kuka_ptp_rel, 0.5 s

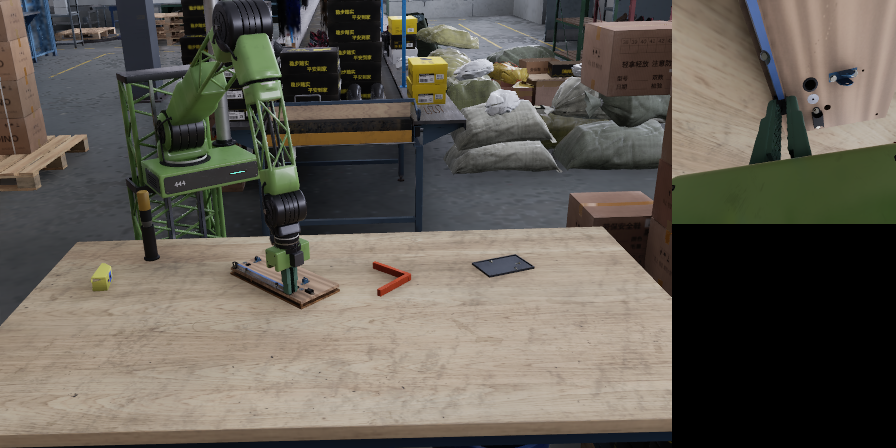R joints 0 53 110 1 16 -14, 819 -1 23, 1 0 -100, -22 97 0, 9. Torso joints 698. Base. Camera 2267 -706 845, -80 47 -37, 52 86 -3

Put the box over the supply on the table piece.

PTP_REL {A1 0.00, A2 -0.55, A3 0.06, A4 -0.01, A5 0.47, A6 0.01}
GRIP(13.6)
